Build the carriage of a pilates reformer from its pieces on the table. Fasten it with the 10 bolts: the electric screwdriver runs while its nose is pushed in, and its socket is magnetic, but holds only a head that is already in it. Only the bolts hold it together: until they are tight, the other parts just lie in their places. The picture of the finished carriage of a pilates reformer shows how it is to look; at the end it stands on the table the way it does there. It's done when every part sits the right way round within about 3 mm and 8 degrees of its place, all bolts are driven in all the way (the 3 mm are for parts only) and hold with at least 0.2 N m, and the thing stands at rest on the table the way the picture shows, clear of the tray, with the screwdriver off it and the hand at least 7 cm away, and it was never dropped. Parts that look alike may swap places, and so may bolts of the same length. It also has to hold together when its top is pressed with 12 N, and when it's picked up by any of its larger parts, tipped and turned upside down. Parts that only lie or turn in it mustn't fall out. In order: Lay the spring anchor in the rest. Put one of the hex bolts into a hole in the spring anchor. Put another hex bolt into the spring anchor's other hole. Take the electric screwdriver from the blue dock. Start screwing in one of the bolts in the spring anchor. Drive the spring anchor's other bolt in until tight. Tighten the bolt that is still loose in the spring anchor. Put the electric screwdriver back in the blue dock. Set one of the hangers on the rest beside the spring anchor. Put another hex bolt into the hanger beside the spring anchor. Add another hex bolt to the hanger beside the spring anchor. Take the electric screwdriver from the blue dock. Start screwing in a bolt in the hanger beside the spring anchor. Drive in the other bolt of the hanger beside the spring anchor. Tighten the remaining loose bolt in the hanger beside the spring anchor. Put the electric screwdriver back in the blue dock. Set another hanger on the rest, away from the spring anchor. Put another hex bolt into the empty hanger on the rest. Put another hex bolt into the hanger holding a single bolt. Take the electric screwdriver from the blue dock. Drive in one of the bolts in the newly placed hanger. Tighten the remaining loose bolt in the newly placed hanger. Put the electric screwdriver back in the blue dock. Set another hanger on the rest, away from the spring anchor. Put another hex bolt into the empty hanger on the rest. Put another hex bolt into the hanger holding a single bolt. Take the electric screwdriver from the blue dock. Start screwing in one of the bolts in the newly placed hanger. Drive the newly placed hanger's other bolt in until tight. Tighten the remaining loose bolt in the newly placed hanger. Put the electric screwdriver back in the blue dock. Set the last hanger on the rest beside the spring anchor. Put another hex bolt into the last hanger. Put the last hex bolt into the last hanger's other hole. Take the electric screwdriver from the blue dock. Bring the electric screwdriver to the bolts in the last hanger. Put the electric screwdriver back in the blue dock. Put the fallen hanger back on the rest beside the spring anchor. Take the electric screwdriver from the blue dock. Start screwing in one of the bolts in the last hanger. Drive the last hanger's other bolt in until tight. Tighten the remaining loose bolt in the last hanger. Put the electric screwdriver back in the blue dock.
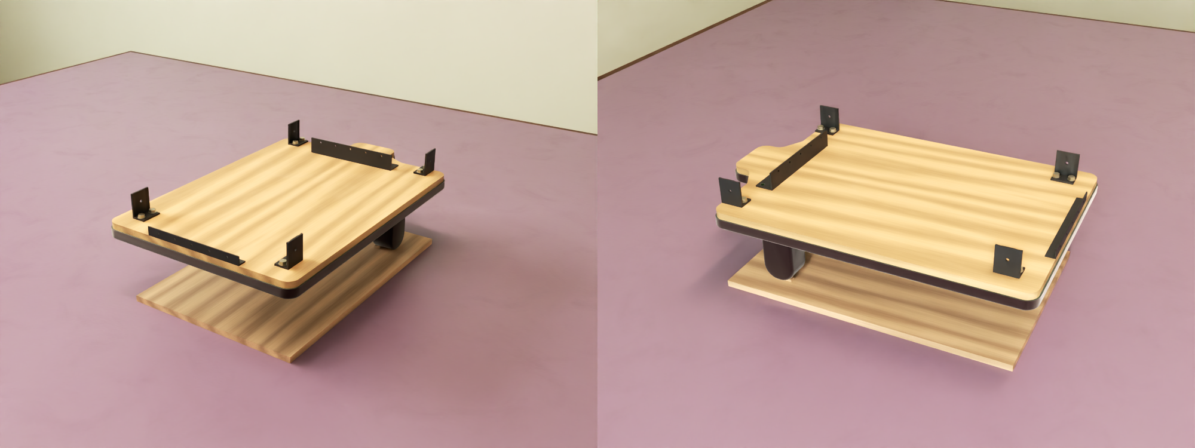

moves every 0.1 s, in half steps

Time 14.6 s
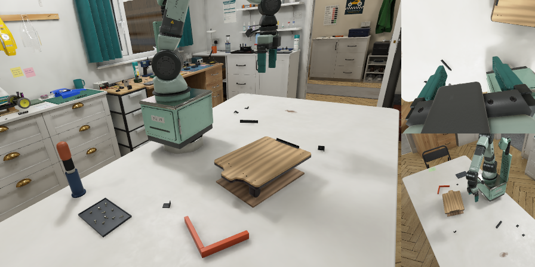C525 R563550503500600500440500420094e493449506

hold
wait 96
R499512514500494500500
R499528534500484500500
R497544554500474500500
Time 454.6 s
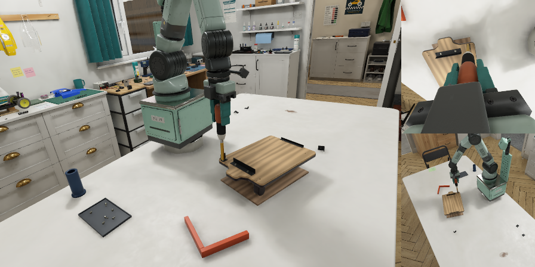C525 R509574432500600500442500582034e493452481

hold
hold
hold
hold
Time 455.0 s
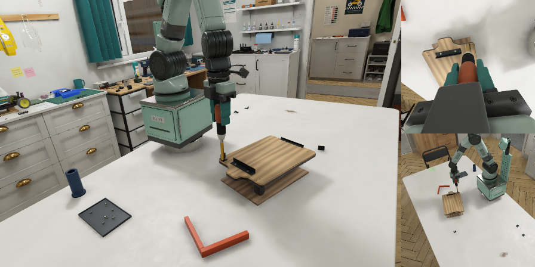C525 R509574432500600500442500582034e493452481

hold
hold
hold
hold
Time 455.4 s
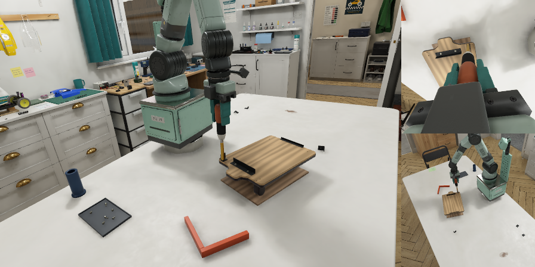C525 R509574432500600500442500582034e493452481

hold
R500500500
hold
hold
hold
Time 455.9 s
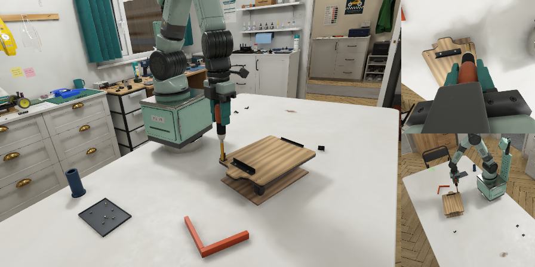C525 R509574432500600501442500582034e493453481

hold
hold
hold
hold
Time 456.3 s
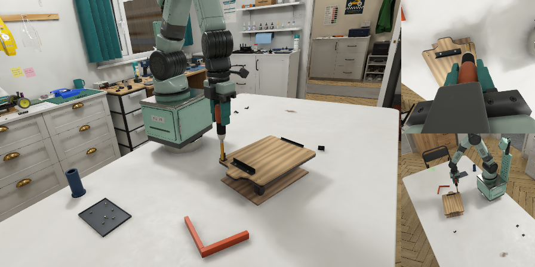C525 R509574432500600501442500582034e493453481

hold
hold
hold
R500504500
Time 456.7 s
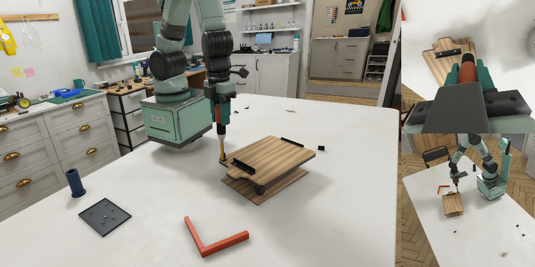C525 R509574432500600501442500582034e493453481

R500510500
R500512500
hold
R500500500
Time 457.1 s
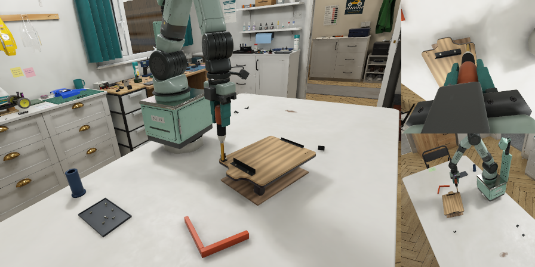C525 R509575432500600500442500582034e493453480

R500494500
R500494500
R500496500
hold
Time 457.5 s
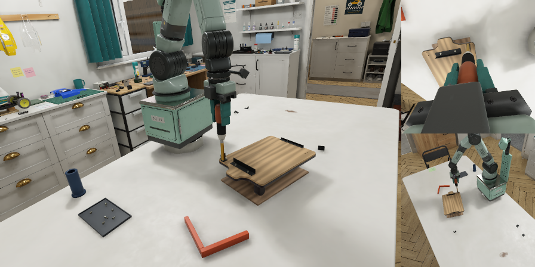C525 R509574432500600500442500582034e493453481

hold
hold
hold
hold
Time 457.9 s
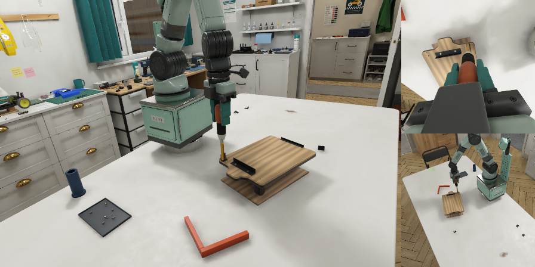C525 R509574432500600501442500582034e493453481

hold
hold
hold
hold
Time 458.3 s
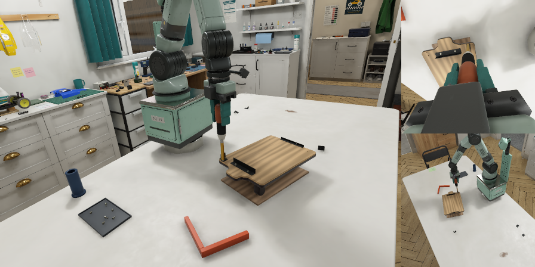C525 R509574432500600501442500582034e493453481

hold
hold
hold
hold
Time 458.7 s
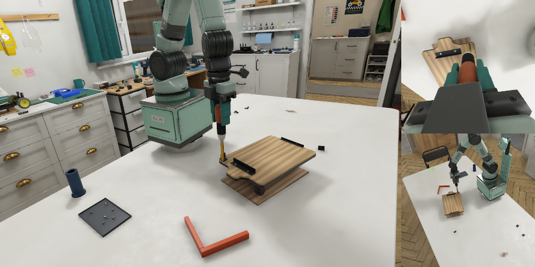C525 R509574432500600501442500582034e493453481

hold
hold
hold
hold
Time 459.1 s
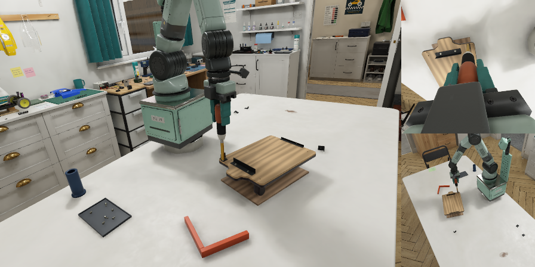C525 R509574432500600501442500582034e493453481

R500504500
R500510500
R500512500
R500508500
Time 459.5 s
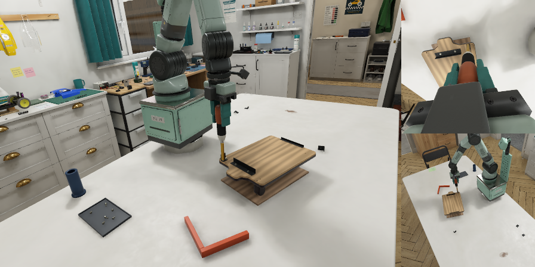C525 R509575432500600501442500582034e493453480

R500500500
R500494500
R498494500
hold
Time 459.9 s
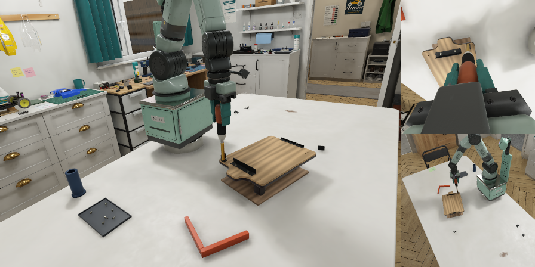C525 R509575432500600501442500582034e493453481

R500496500
hold
hold
hold
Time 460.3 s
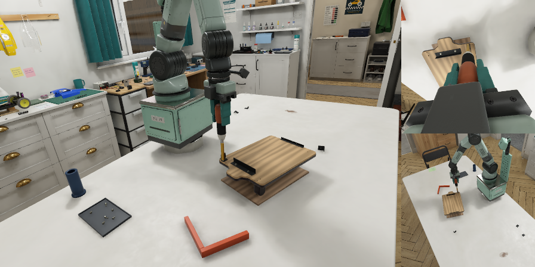C525 R509574432500600500442500582034e493453481

hold
hold
hold
hold
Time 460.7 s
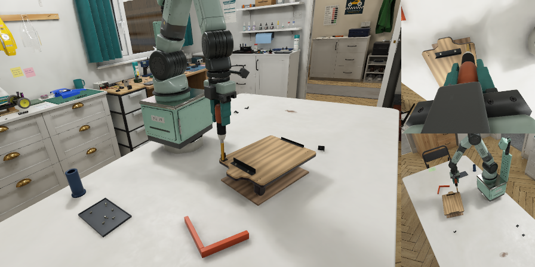C525 R509574432500600500442500582034e493453481

hold
hold
hold
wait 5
R500502500
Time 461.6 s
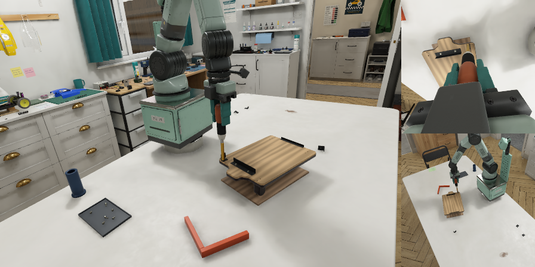C525 R509574432500600500442500582034e493453481

R500510500
R500512500
hold
hold
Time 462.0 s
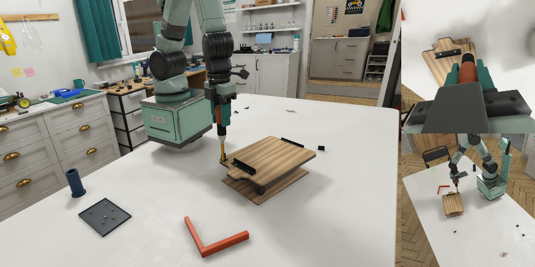C525 R509575432500600501442500582034e493453480

hold
R498502500
R498496500
R498494500
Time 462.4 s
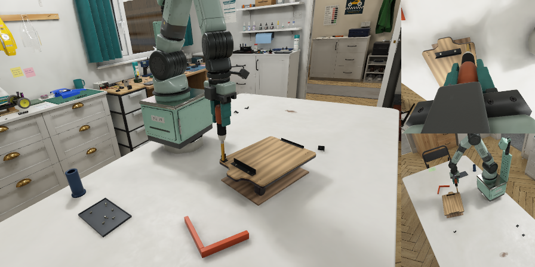C525 R509575432501600501442500582034e493453481

R500494500
hold
R500496500
hold
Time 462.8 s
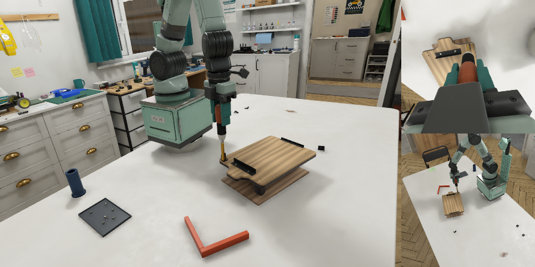C525 R509575432500600500442500582034e493453481

hold
hold
hold
hold
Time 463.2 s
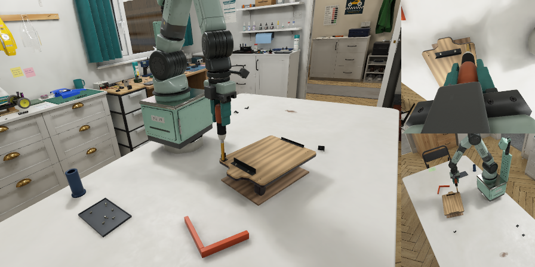C525 R509574432500600500442500582034e493453481

hold
hold
hold
hold
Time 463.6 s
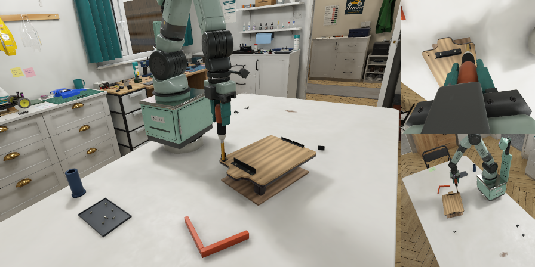C525 R509574432500600500442500582034e493453481

hold
hold
hold
hold
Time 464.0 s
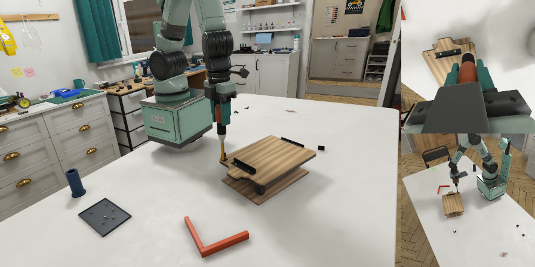C525 R509574432500600500442500582034e493453481

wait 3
R500496500
R500496500500496500500
R500494500
R500494500500496500500
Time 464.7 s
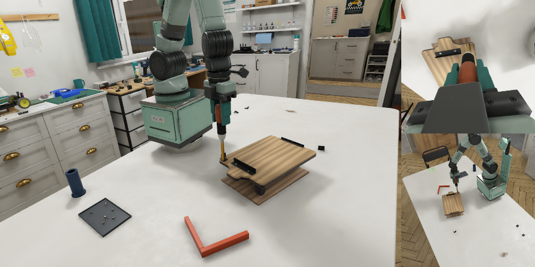C525 R509574432500600500441500581034e493452481

R500494500500500500500
R500498500500504500500
R500498500
hold
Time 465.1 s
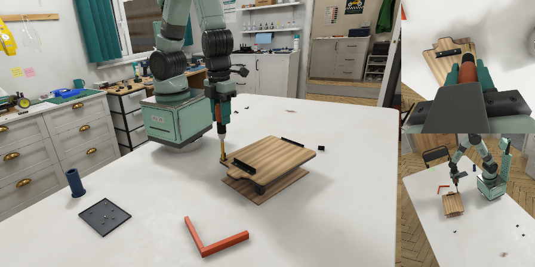C525 R509574432500600500442500581034e492452482

hold
hold
hold
hold
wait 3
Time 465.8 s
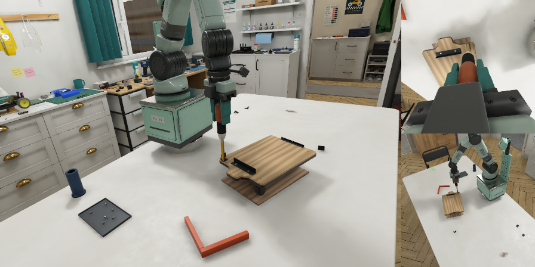C525 R509574432500600500442500581034e492452482

Re510502505
R500494500
R500488500
R504488496500502500500
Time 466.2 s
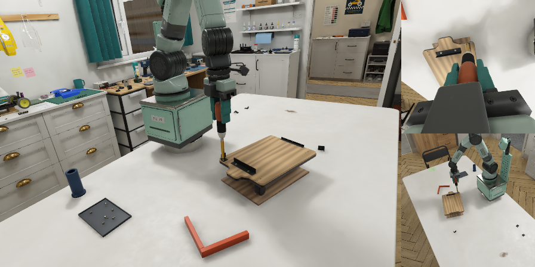C525 R509572432501600500442500581034e493452483

R515494493
R517498494
R510498497
hold
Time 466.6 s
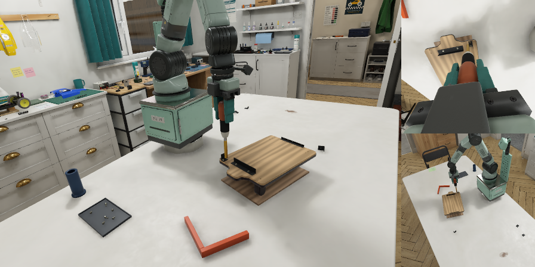C525 R512572431500600501443500582034e494453483

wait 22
R500500504
R501500512
R500502516
R501504514
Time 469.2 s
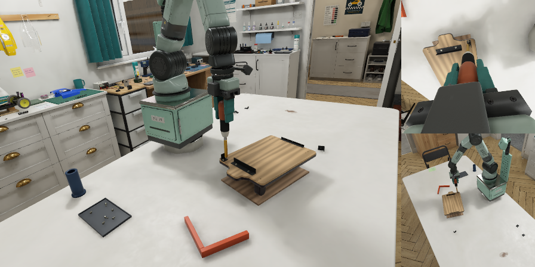C525 R512572433500600500442500582034e494452484

R501504508
R500504504
hold
R500502500
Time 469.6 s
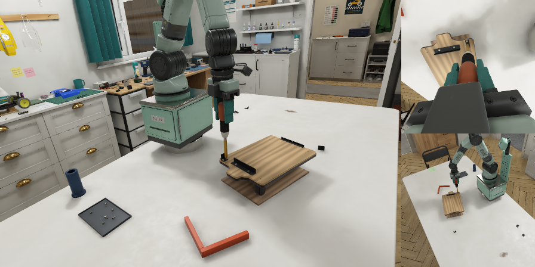C525 R512574434500600500442500582034e494452484

hold
R500502498
hold
hold
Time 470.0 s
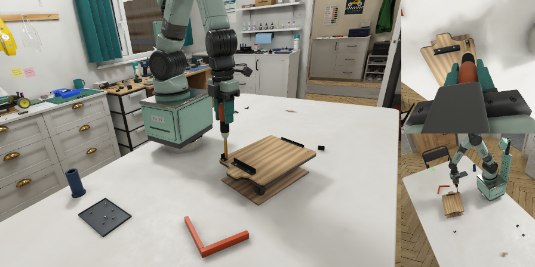C525 R512574434500600501442500582034e495453483

hold
hold
hold
hold
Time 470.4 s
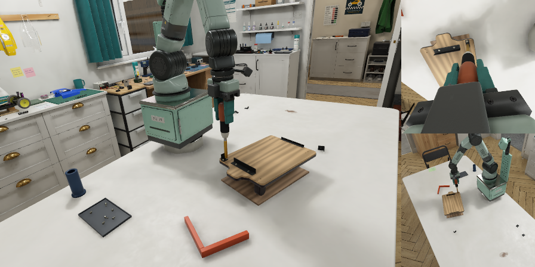C525 R512574434500600501442499582034e495453483

hold
hold
R500502500
R500504500
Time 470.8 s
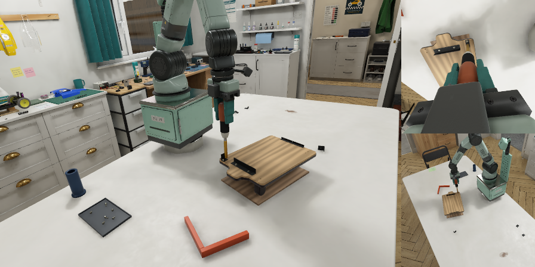C525 R512574434500600501442499582034e495453483

R500508500
R500508500
R500508500
hold
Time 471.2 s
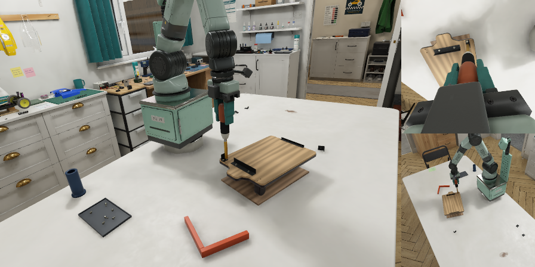C525 R512575434501600501443500582034e495453483

R500502502
R498496502
R498496500
hold
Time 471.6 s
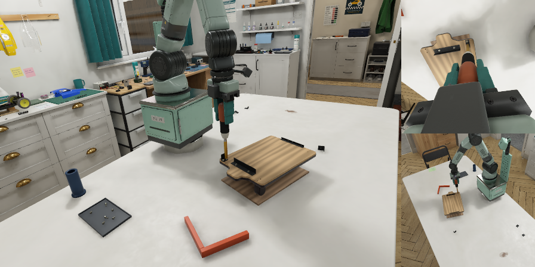C525 R512574434501600500442500582034e495453483

R500498500
hold
hold
R500498500
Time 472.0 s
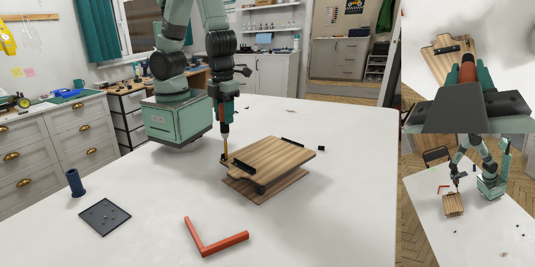C525 R512574434501600500442500582034e495453483

hold
hold
hold
hold
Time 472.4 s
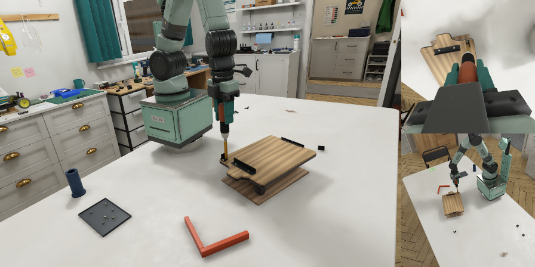C525 R512574434501600500442500582034e495453483

hold
hold
hold
R500500498
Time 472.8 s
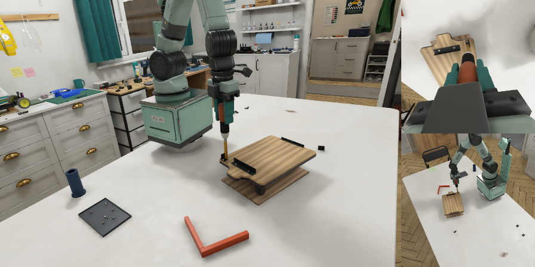C525 R512574434501600500442500582034e495453483

hold
hold
hold
hold
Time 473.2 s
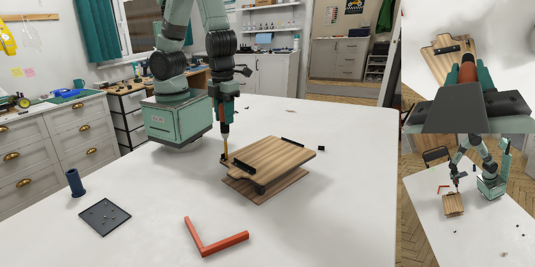C525 R512574434501600501442500582034e495453483

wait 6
R500500500
R500506500
R500512500
hold
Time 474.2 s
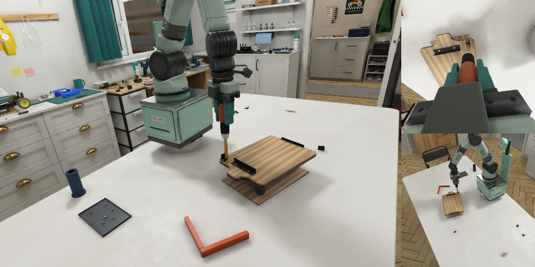C525 R512575434501600501442500582034e495453482

R500506502
R500498502
R500494502
R500496500
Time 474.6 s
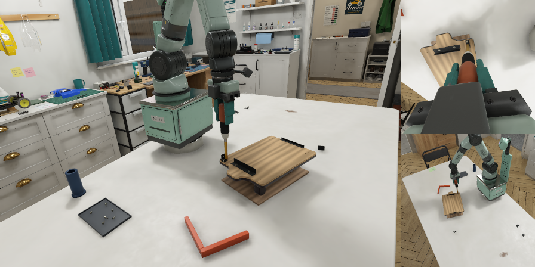C525 R512574434500600500442500582034e495453483

R500496500
hold
hold
hold
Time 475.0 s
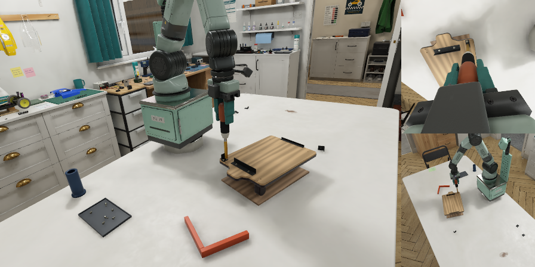C525 R512574434500600500442500582034e495453483

hold
hold
hold
hold
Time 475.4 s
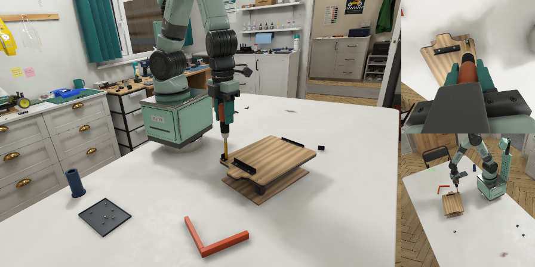C525 R512574434500600500442500582034e495453483

hold
hold
hold
hold
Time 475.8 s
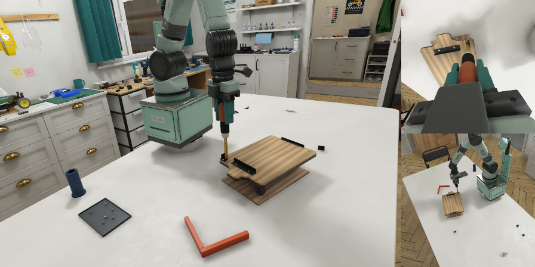C525 R512574434500600500442500582034e495453483

hold
hold
hold
hold
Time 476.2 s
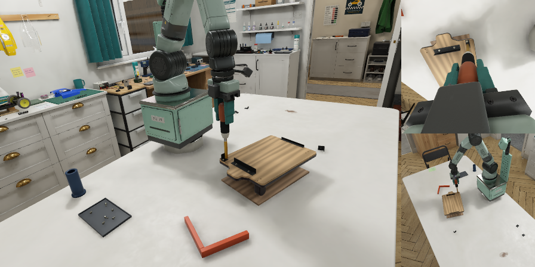C525 R512574434500600500442500582034e495453483

hold
hold
hold
hold
hold
hold
hold
R500500500
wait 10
R500502500
R500508500
R500512500
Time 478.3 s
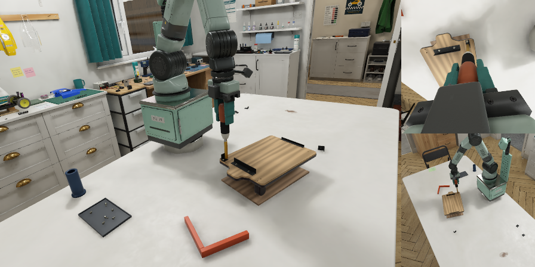C525 R512575434500600501443500582034e495453483

R500510500
R500504500
R500496500
R500494500
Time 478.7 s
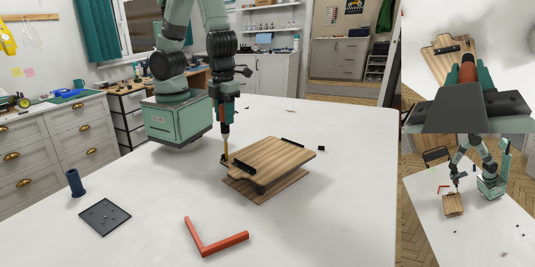C525 R512575434500600501442500582034e495453483

R500496500
R500496500
hold
hold
